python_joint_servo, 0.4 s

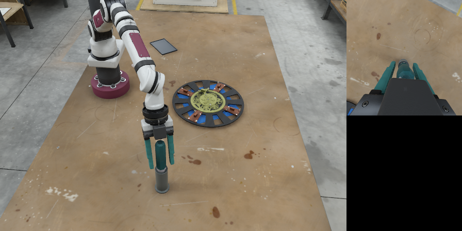R joints 57 49 66 -20 54 0, 304 -507 903, 11 -31 -95, -93 -36 0, 49. Camera 385 -996 1563, -7 72 -69, 100 10 0
arm.servo_j([1.003, 0.856, 1.151, -0.344, 0.944, 0.005])
arm.gripper.move(0.049)

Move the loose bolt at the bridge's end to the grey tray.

arm.servo_j([1.004, 0.844, 1.157, -0.344, 0.954, 0.000])
arm.gripper.move(0.052)
